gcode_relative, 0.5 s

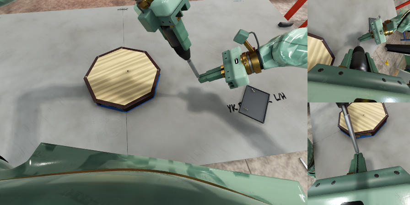R 456 -122 126, 0 73 -68, 100 0 -1, 2. L 456 -19 257, 0 -57 -82, -61 -65 45, 36. Base. Camera 172 8 487, 43 6 -90, 14 -99 0

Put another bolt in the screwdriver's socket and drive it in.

T1 G91 G1 X0.0 Y0.0 Z0.0 A0.0 B0.0 C0.0 S0.0
T2 G91 G1 X0.3 Y-1.1 Z0.1 A1.2 B-9.9 C-14.2 S14.5
